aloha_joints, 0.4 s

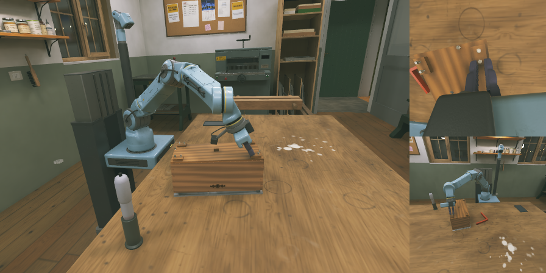R joints 27 49 -23 61 26 70 -89, 660 -379 160, 46 8 -88, 18 -98 0, 11. Torso joints 403. Base. Camera 661 -1092 479, -20 91 -35, 98 19 -5
[0.470, 0.863, -0.405, 1.069, 0.455, 1.229, -1.553, 0.16, 0.403, 0.000, 0.000, 0.000]

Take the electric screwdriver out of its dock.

[0.467, 0.836, -0.417, 1.056, 0.414, 1.279, -1.535, 0.16, 0.403, 0.000, 0.000, 0.000]
